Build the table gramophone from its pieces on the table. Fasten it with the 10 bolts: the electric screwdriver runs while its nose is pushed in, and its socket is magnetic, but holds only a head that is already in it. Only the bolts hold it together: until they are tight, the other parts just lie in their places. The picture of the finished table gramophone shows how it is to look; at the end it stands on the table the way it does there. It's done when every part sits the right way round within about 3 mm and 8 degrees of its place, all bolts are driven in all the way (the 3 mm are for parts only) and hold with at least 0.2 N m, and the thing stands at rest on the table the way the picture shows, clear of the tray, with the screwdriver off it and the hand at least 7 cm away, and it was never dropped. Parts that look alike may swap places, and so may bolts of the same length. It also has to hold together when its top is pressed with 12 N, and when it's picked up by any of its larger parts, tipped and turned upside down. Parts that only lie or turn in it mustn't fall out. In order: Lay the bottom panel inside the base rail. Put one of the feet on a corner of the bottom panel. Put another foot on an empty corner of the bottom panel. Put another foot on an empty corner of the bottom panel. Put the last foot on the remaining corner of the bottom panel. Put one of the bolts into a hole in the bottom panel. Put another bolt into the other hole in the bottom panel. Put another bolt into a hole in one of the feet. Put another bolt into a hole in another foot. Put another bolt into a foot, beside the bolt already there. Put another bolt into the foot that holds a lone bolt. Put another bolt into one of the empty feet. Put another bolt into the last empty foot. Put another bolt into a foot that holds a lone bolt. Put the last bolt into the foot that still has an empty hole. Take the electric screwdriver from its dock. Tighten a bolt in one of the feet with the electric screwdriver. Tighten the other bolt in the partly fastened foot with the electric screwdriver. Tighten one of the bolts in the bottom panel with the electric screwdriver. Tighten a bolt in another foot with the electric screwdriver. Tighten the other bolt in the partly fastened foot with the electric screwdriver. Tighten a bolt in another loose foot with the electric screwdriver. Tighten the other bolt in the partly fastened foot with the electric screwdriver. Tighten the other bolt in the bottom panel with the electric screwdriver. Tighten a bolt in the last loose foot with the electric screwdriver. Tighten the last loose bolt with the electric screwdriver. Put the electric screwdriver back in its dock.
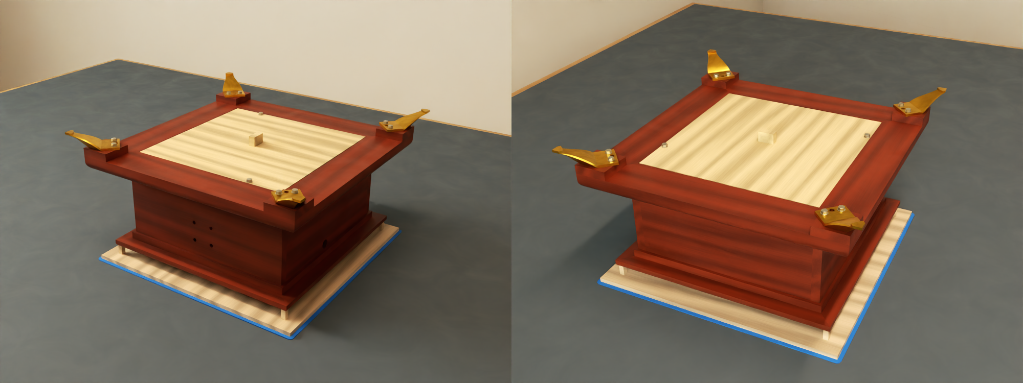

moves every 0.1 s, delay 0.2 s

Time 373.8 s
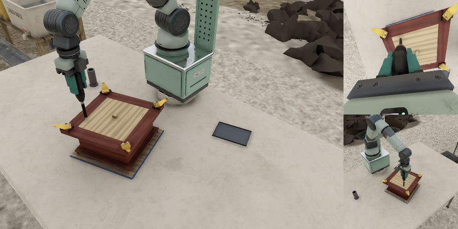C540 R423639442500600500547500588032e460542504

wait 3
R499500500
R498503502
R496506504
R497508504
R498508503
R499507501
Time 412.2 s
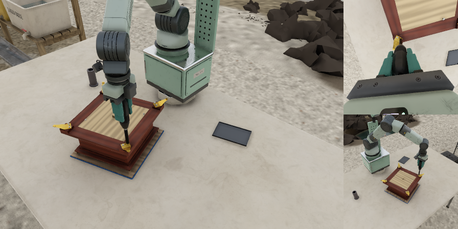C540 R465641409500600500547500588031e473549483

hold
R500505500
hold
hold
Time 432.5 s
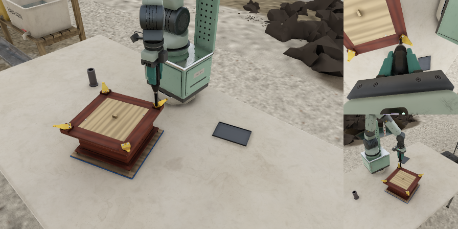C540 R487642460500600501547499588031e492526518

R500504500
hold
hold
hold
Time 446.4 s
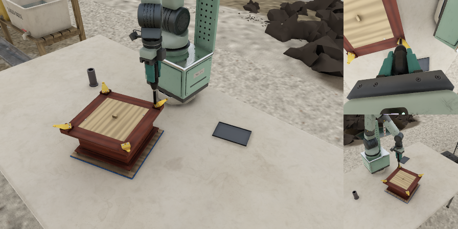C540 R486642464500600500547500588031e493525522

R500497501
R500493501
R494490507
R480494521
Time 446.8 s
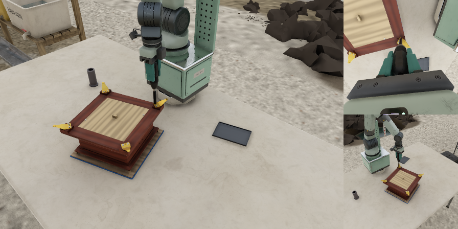C540 R486640464500600500547500588031e494525523

R468499533
R463503538
R463504538
R464504538
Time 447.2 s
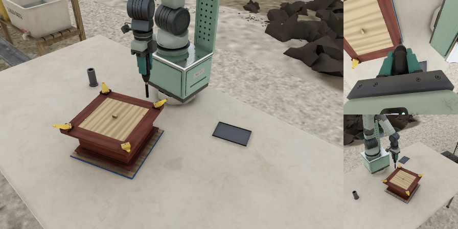C540 R474639477501600500547500588031e497524530

R464505539
R464506540
R465506539
R463505539
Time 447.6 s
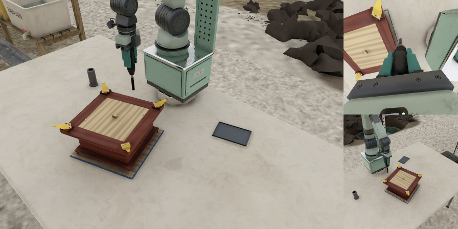C540 R458642493501600500547500588031e496523533

R463505540
R462505540
R462505539
R462505539
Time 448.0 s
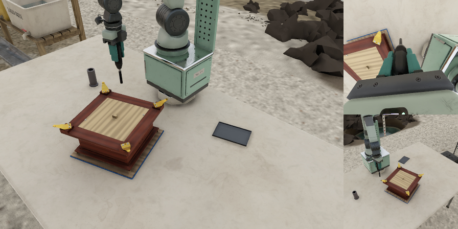C540 R442645510500600500547500588031e490524534

R463505538
R463506538
R463506538
R462505539
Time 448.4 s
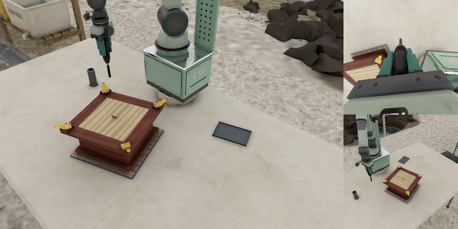C540 R426647527500600500547500588031e478526536

R462504539
R462504540e470513508
R463506539
R464509538
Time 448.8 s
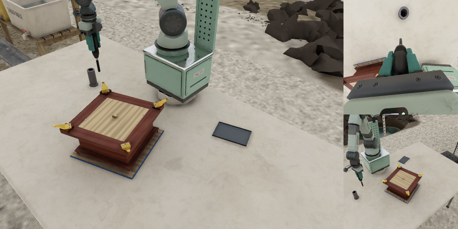C540 R410650544501600500547500588031e465531540

R471515531e472517523
R485522516e479515523
R495527505e483513519
R500528499
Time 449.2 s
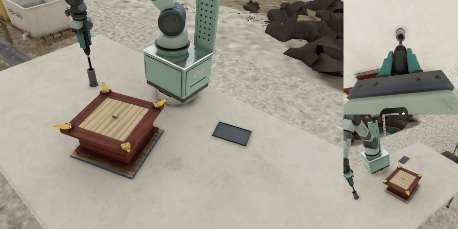C540 R398656556500600500547500588031e453538548

R501528498e483514509
R500528498
R500527499e484515509
R501522499
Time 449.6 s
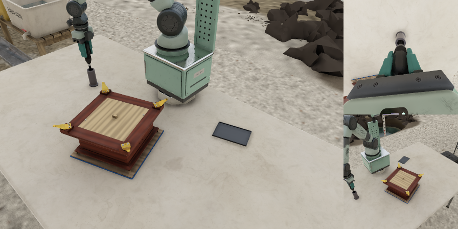C540 R398669556500600500547500588031e445544552

R501517499
R500510499
R500505500
hold
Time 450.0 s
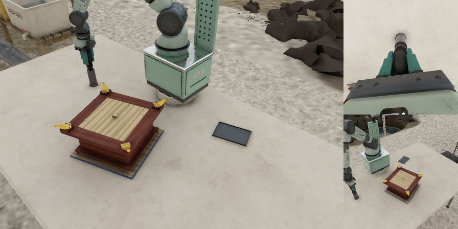C540 R398677556500600500547500588031e441549554

hold
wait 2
R500500500500500500515
hold
hold
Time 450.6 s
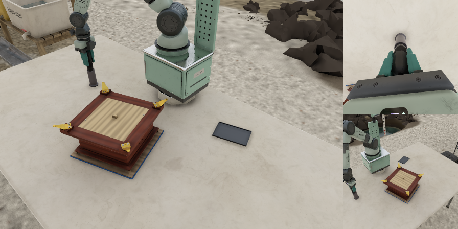C540 R398678556500600500547500588034e440549554

hold
hold
R500498500
R500495500
R500490500
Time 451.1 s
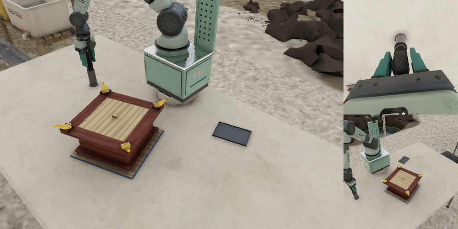C540 R398677556500600500547500588046e441549554

R500486499
R500480499
R500476500
R499474501
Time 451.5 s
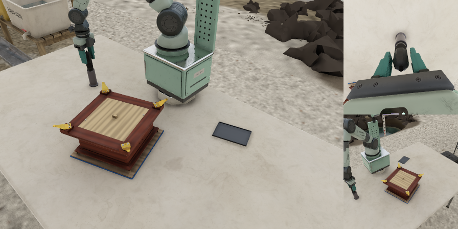C540 R398671556500600500547500588046e444545553

R500475500
R500475500
R500477500
R500482500
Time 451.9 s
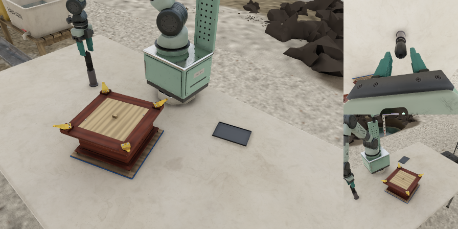C540 R398660556500600500547500588046e452540553

R500487501
R500494501
hold
R500500500
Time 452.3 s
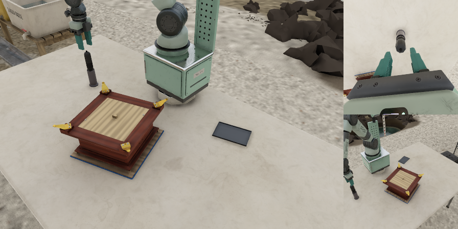C540 R398654556500600500547500588046e455537552

hold
hold
hold
hold
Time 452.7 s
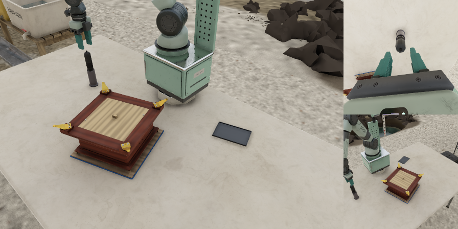C540 R398654556500600500547500588046e455537552

hold
hold
hold
hold
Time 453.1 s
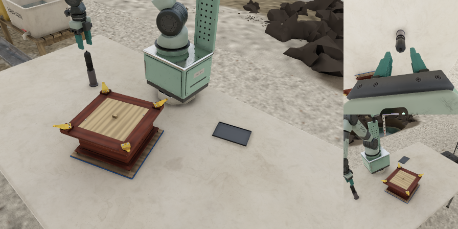C540 R398654556500600500547500588046e455537552

done
